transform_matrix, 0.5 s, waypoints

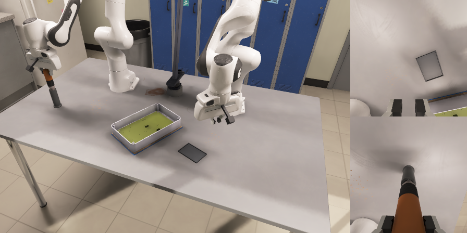R 386 -601 219, 0 0 -100, 0 -100 0, 36. L 451 371 200, 0 0 -100, 71 -71 0, 17. Camera 1345 541 880, -75 -30 -59, -37 93 -1
right matrix: 1.000 -0.002 -0.001 0.386 -0.002 -1.000 0.004 -0.601 -0.001 -0.004 -1.000 0.219; gripper: 0.036
left matrix: 0.705 0.709 0.000 0.451 0.709 -0.705 -0.002 0.371 -0.002 0.002 -1.000 0.200; gripper: 0.017

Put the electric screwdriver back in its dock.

right matrix: 1.000 -0.001 -0.001 0.386 -0.001 -1.000 0.002 -0.600 -0.001 -0.002 -1.000 0.217; gripper: 0.060
left matrix: 0.706 0.709 0.000 0.451 0.709 -0.706 -0.002 0.371 -0.002 0.002 -1.000 0.200
